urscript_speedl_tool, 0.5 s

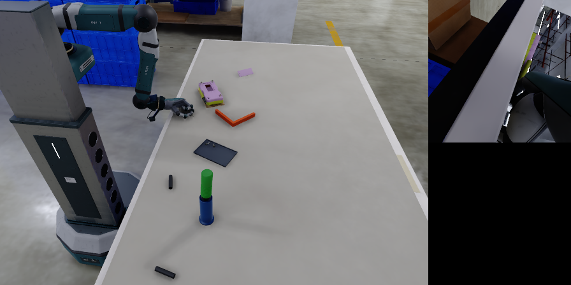R -101 785 1087, 81 35 -48, 54 -8 84, 0, tips 18 38 105, 19 52 107, 7 45 64. Base. Camera 1551, 0 66 75, 100 0 0

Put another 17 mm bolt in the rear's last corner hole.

speedl(in_tool([-0.046, 0.002, -0.019, 0.05, 0.25, 0.14]), a=5)
rq_move(255)
set_thumb([-0.002, -0.002, 0.002])
set_index([-0.001, 0.002, 0.002])
set_middle([0.000, -0.001, 0.003])
set_base([0.000, 0.000, 0.000])
